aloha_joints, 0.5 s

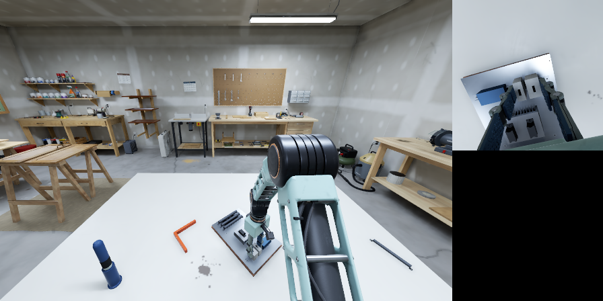R joints -2 33 -2 112 1 35 141, 480 6 57, -1 -1 -100, -62 78 0, 50. Torso joints 305. Base. Camera 13 135 720, 93 0 -37, 0 -100 0
[-0.042, 0.572, -0.033, 1.961, 0.023, 0.617, 2.465, 0.36, 0.305, 0.000, 0.000, 0.000]

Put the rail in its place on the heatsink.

[-0.032, 0.574, -0.026, 1.961, 0.031, 0.615, 2.453, 0.44, 0.305, 0.000, 0.000, 0.000]
